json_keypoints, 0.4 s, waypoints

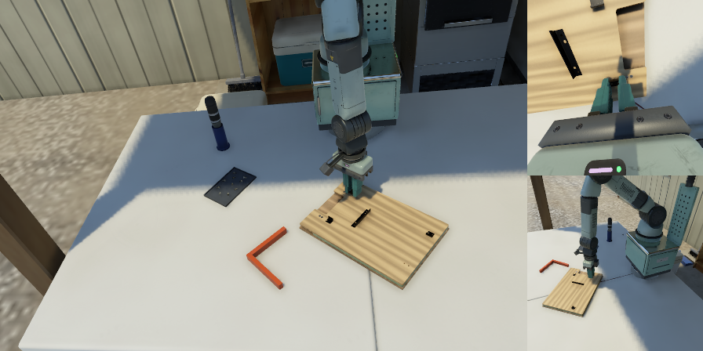R 365 -26 809, 0 0 -100, -62 -78 0, 16. Camera 1205 -51 1654, -72 -19 -67, -10 98 -16
{"arm": {"points": [365.5, -26.1, 929.2, 376.5, -12.1, 809.1, 354.3, -40.2, 809.2]}}

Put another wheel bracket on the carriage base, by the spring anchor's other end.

{"arm": {"points": [366.2, -25.4, 926.4, 376.5, -12.6, 806.4, 356.1, -38.4, 806.4]}}
